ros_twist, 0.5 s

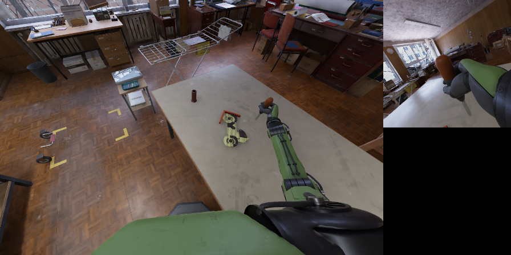R 649 -474 953, 86 31 -40, 43 -86 27, 2, tips 15 46 122, 23 63 123, 6 62 123, -11 45 58. Base. Head -5 54. Camera 124 -7 1506, 59 -5 -81, -9 -100 0

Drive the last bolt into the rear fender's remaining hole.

twist: {linear: {x: 0.159, y: 0.153, z: 0.000}, angular: {x: 0.15, y: 0.23, z: -0.07}}
gripper: {position: 0.000}
thumb: {thumb_x: 0.000, thumb_y: 0.000, thumb_z: 0.000}
index: {index_x: 0.000, index_y: 0.000, index_z: 0.000}
middle: {middle_x: 0.000, middle_y: 0.000, middle_z: 0.000}
ring: {ring_x: 0.000, ring_y: 0.000, ring_z: 0.000}
cmd_vel: {linear: {x: 0.000, y: 0.000}, angular: {z: 0.000}}
head: {pan: 0.00, tilt: 0.00}
